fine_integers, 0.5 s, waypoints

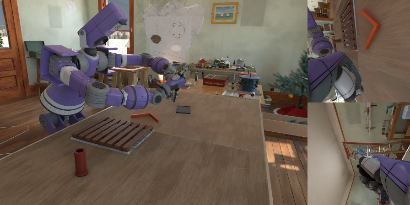R 609 135 1076, -15 79 60, 98 20 -2, 0, tips 67 95 80, 21 35 76, 5 29 62, -11 27 57. L 566 214 882, 76 -18 -62, 39 90 21, 0, tips 18 -40 106, 19 -52 108, 7 -45 63, -10 -43 56. Base. Camera 970 -969 1237, -40 87 -29, 90 43 2
60892,13478,107608,-6527,-7625,-12533,0,6679,9467,7953,2098,3456,7646,509,2860,6232,-1130,2666,5712,56554,21446,88244,5623,21676,230,0,1808,-4012,10622,1901,-5212,10809,677,-4458,6258,-981,-4269,5564,0,0,0

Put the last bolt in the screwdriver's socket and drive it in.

67755,19943,110991,-6270,-5577,-12415,0,6370,9600,7930,2105,3429,7322,482,2997,6008,-1162,2850,5458,56534,21441,88240,5626,21674,221,32,2008,-5512,9622,2312,-3714,9616,674,-4464,6307,-984,-4271,5557,-16,2,0
